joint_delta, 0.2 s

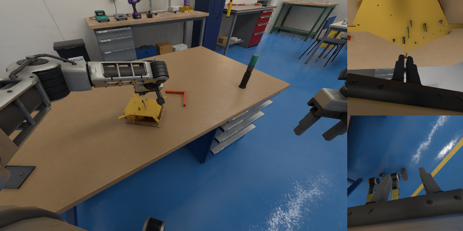R joints 84 63 -74 107 91 -101 43, 420 -300 212, 0 1 -100, -1 -100 -1, 60. L joints 84 34 -96 84 45 -95 -89, 577 283 139, 37 57 -73, -67 71 22, 6. Torso joints 379. Base. Head 14 45. Camera 119 19 495, 69 17 -71, 24 -97 0

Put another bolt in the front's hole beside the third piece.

R502500501499501498500500 L491438471469433475588494 T499 B500500500
